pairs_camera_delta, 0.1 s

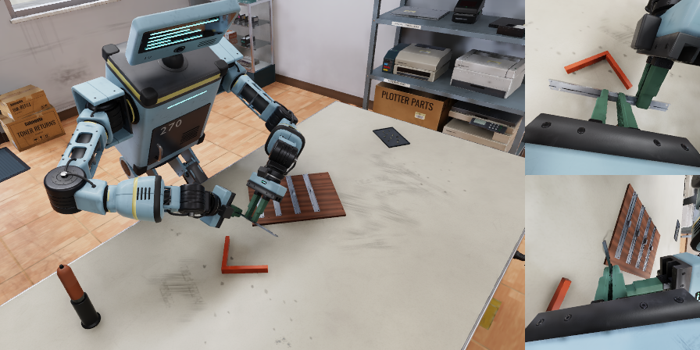R -79 114 1159, 52 24 82, 44 -90 -1, 3. L -31 123 1131, -45 89 1, -73 -37 57, 17. Base. Camera 851, -5 -81 -59

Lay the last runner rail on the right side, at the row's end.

R: position x=+0 y=-1 z=+1 grip=+15 | L: position x=+0 y=+0 z=+0 rotation rx=-0.1 ry=+0.1 rz=+0.1 grip=-17
